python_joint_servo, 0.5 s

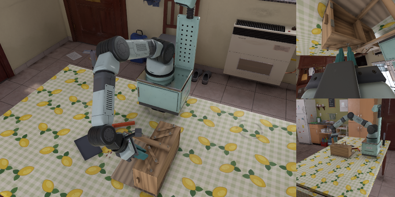R joints 14 61 31 74 4 75 53, 496 105 953, -45 45 -77, -72 -70 1, 14. Camera 1009 379 1735, -69 -33 -64, -42 91 -2
arm.servo_j([0.238, 1.062, 0.540, 1.290, 0.072, 1.301, 0.921])
arm.gripper.move(0.014)

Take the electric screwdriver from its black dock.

arm.servo_j([0.405, 0.972, 0.486, 1.390, 0.011, 1.305, 0.829])
arm.gripper.move(0.020)
